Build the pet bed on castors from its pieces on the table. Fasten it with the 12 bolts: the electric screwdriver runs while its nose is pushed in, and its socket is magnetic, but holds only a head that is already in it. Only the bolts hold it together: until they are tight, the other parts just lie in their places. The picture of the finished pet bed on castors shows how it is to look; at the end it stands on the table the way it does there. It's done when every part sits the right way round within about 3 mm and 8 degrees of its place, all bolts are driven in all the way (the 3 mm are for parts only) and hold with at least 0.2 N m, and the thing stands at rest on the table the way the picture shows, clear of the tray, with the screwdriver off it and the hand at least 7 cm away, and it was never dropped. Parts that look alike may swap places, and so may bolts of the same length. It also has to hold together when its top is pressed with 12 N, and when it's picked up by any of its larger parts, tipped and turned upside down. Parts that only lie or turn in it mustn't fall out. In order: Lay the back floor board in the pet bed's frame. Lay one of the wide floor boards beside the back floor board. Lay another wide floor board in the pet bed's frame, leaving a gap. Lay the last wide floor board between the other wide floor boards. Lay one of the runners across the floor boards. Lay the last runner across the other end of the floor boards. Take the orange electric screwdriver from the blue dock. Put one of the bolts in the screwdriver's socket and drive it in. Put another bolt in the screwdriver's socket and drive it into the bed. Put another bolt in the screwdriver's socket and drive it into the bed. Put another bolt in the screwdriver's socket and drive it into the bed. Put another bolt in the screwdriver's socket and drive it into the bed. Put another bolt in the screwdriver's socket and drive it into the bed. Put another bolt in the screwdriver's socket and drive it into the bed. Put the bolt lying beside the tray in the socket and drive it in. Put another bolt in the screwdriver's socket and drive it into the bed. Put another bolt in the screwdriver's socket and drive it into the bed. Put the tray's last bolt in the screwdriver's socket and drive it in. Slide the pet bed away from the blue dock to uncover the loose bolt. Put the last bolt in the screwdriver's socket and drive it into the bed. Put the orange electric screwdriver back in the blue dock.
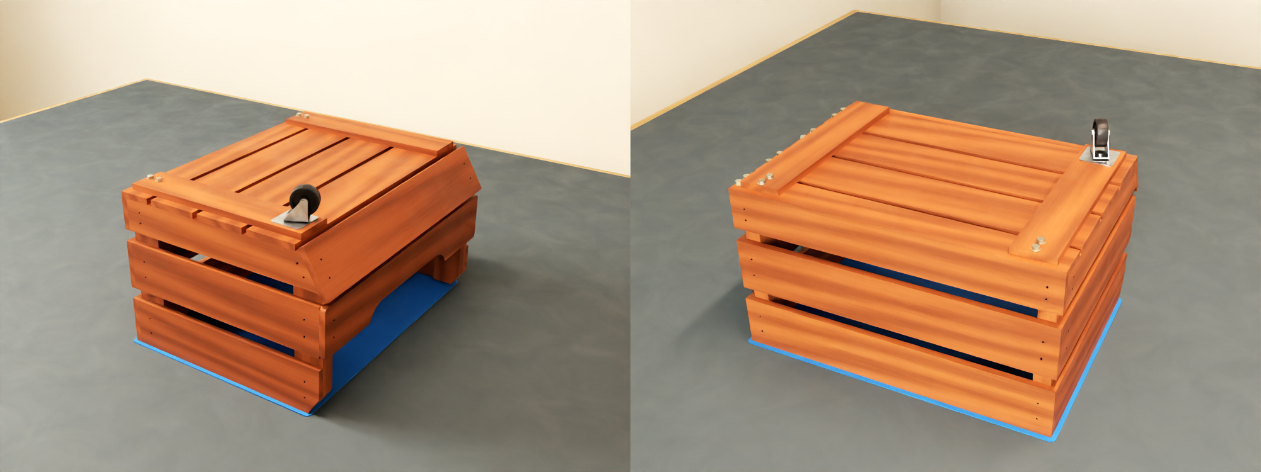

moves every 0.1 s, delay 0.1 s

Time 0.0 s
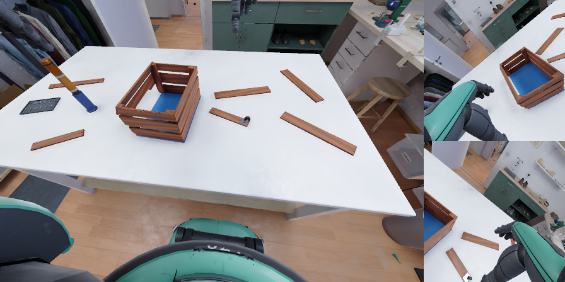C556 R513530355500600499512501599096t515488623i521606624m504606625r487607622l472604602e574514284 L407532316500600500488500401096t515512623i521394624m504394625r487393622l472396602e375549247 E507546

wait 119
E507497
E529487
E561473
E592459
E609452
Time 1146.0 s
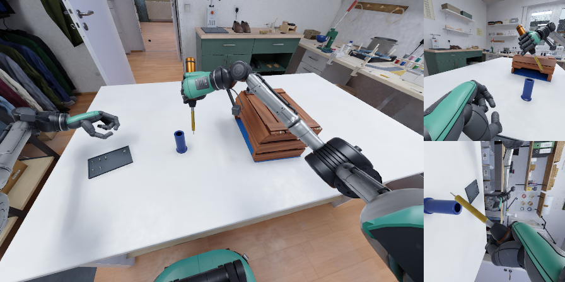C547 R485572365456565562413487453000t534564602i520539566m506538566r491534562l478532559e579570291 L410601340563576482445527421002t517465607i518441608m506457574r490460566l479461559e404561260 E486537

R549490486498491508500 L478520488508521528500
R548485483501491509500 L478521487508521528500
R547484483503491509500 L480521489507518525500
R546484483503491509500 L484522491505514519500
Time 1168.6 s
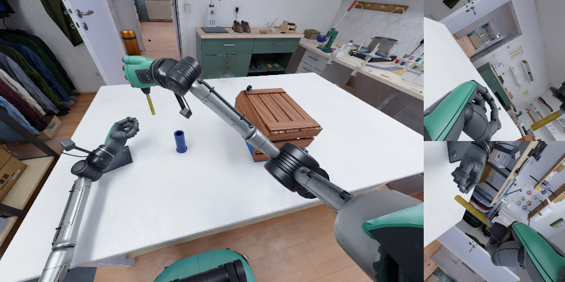C547 R444548361474512596405515473000t534564602i520539566m506538566r491534562l478532559e546573294 L435589348586481547548499412000t518460606i519448608m506455565r490458557l479459552e426603223 E486537

R465509503499501500500
R478506502499501500500
R490505500r499510492
R497502499500500500500l500509488
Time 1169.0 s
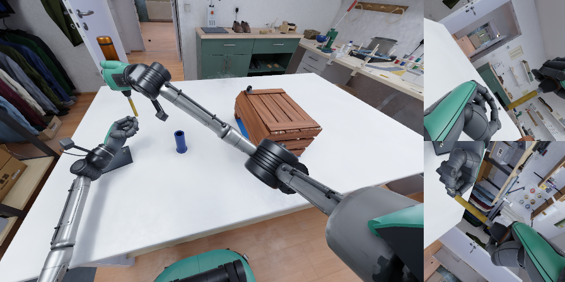C547 R431552363477512596404515475000t534564602i520539566m505537566r491534562l478532559e536572293 L435589349586481547547499412000t518460606i519448608m506455565r490458557l479459552e427603223 E486537

R500501499m500510493
hold
Rr498510493
hold
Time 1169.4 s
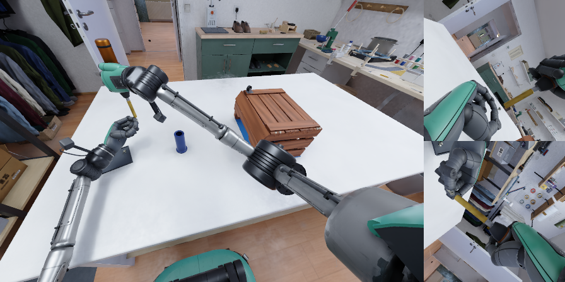C547 R431553363477512596404515475000t534564602i520539566m506537566r490534562l478532559e536572293 L435589349586481547547500412000t518460606i519448608m506455565r490458557l479459552e426603223 E486537

hold
hold
hold
hold
hold
hold
hold
hold
hold
hold
Rr499510492
hold
hold
Ri500508491
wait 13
Rr499510493
hold
hold
Ri501507491
hold
hold
hold
hold
hold
hold
hold
hold
hold
hold
hold
hold
L501498499499500499500t500496499i501506496m500500499r500499499l500499499
Rr499510492 L501497499499500497500
L501496499499500496500m500500498
L501497499500500496500t500496498r500499499
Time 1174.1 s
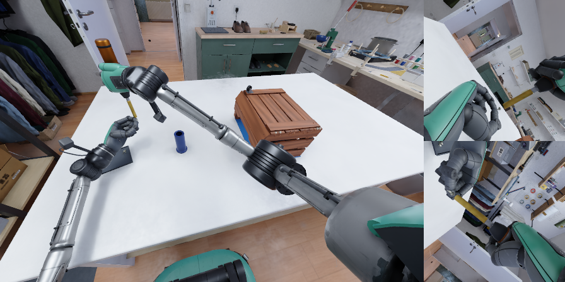C547 R431553363477512596404515475000t534564602i520539566m506537566r491534562l478532559e536572293 L435588348586479547547497412000t518460606i519448608m506455564r490457557l478458551e426603223 E486537

L501497499500500497500
L501498500501500498500
hold
Rm499510493
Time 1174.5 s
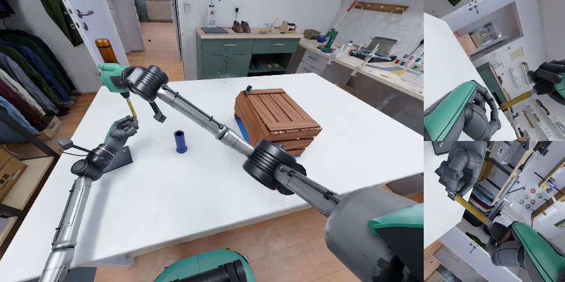C547 R431553363477512596404515475000t534564602i520539566m506537566r491534562l478532559e536572293 L436587348585475547547496412000t518460606i519448608m506455563r490457556l478458551e428603223 E486537

hold
hold
hold
hold
Rl501509488
Rm500510493
Rl500509488
Rl501508489
hold
hold
Ri500508490l500508489
hold
Rr499510493
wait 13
Rl500507489
hold
L500498499
L500497499
Rl500507489
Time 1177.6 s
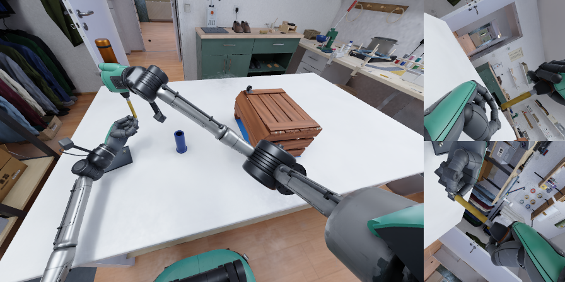C547 R431553363477512596404515475000t534564602i520539566m505538566r491534562l478532559e536572293 L435587348585475547547496412000t518460606i519448608m506455563r490457556l478458551e427603223 E486537

hold
L500499500
Rr498510492
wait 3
Rr499510492
hold
Ri501508491
hold
L500498500
hold
Rl501507489
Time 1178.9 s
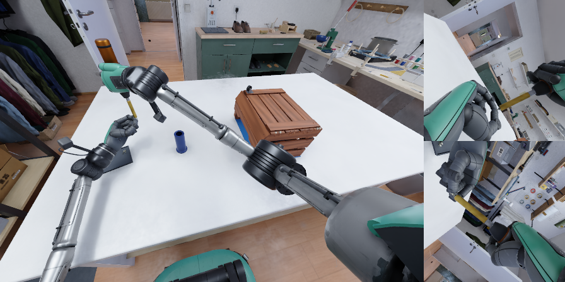C547 R431553363477512596404515475000t534564602i520539566m505538566r490534562l478532559e536572293 L435586349585475547547496412000t518460606i519448608m506455563r490457556l478458551e427603223 E486537

hold
hold
L501499499
hold
hold
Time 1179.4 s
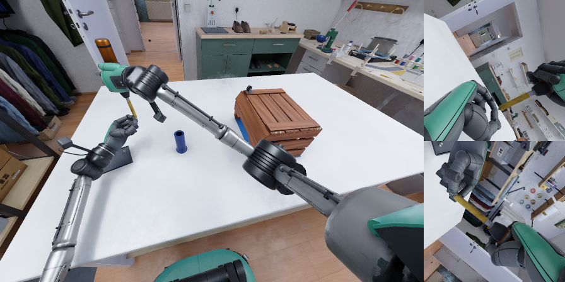C547 R431553363477512596404515475000t534564602i520539566m505538566r490534562l478532559e536572293 L435586348585475547547496412000t518460606i519448608m506455563r490457556l478458551e427603223 E486537

hold
Rr499510493
hold
Li501506495
hold
Lt500496499
L500498499
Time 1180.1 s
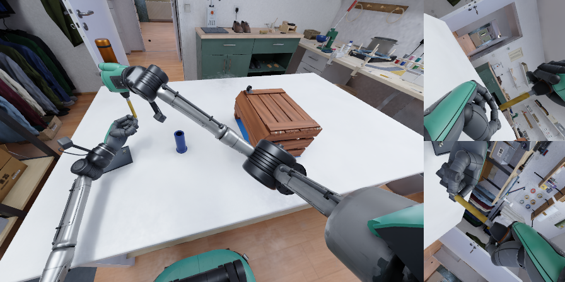C547 R431553363477512596404515475000t534564602i520539566m505538566r491534562l478532559e536572293 L436586348585475547547496412000t518460606i519448608m506455563r490457556l478458551e427603223 E486537

hold
hold
hold
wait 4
Rr500510492
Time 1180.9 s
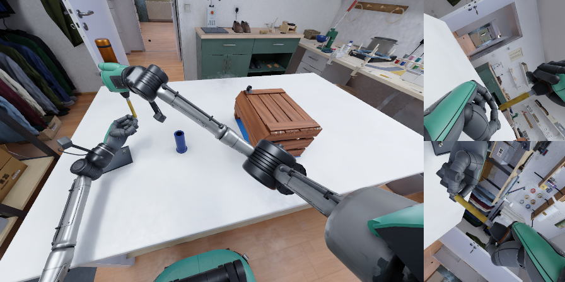C547 R431553363477512596404515475000t534564602i520539566m505538566r491534562l478532559e536572293 L435586348585475547547496412000t517460606i519448608m506455563r490457556l478458551e427603223 E486537

hold
L501498500
Rr499510492
L500497499
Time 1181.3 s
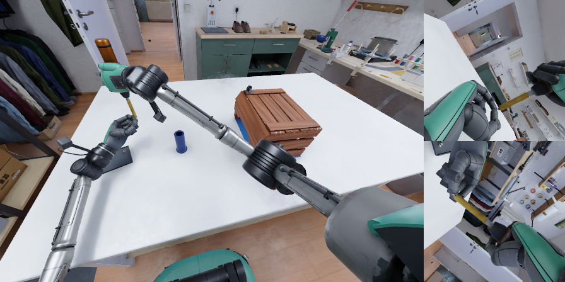C547 R431553363477512596404515475000t534564602i520539566m505538566r491534562l478532559e536572293 L436586348585475547547496412000t517460606i519448608m506455563r490457556l478458551e427603223 E486537

L500497499
hold
Rm500509492
hold
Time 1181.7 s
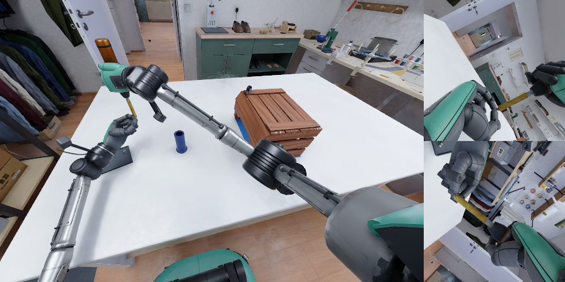C547 R431553363477512596404515475000t534564602i520539566m506537566r491534562l478532559e536572293 L435585348585475547547496412000t517460606i519448608m506455563r490457556l478458551e427603223 E486537

Rr498510492
Lt501496498
Rm500510493
Ri500508491
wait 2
L500498499t502491496i503510493m500500501r500501501
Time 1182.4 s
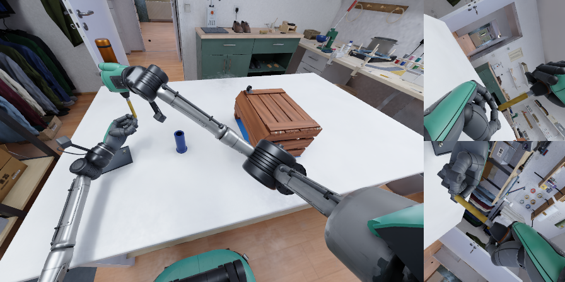C547 R431553363477512596404515475000t534564602i520539566m506537566r490534562l478532559e536572293 L435585348585475547547496412000t517460606i519448608m506455563r490457556l478458551e427603223 E486537

Rm499510493 L500497499499500500500t503485491i504515488l500501501
Rr499510493 L500496499499500501500t503483490i504517486
Rl501508489 L501495499r500499499l501500500
L501495499500500501500i504518486l500499499
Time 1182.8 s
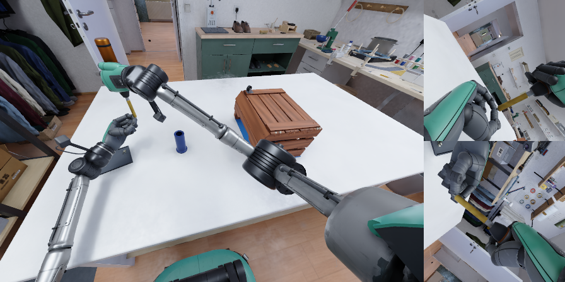C547 R431552363477513596404515475000t534564602i520539566m505537566r490534562l478532559e536572293 L435585348585476547547496412000t517460606i519448608m506455563r490458557l478459552e426603222 E486537

L501494499500500501500m500500499
Rl499509488 L500494499
L500495499
hold
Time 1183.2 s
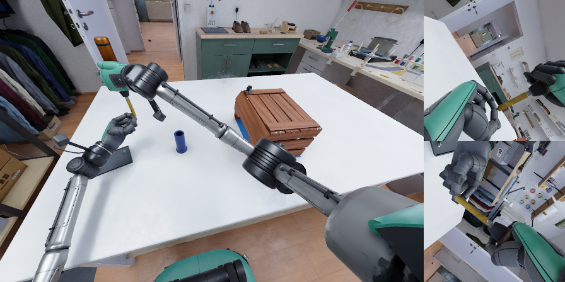C547 R431552363476513596404515475000t534564602i520539566m505538566r490534562l478532559e536572293 L435583348585477547547496412000t517460606i519448608m506455563r490457556l478458551e425602222 E486537

L500497499i504518485
Lt503483489
hold
L501497500
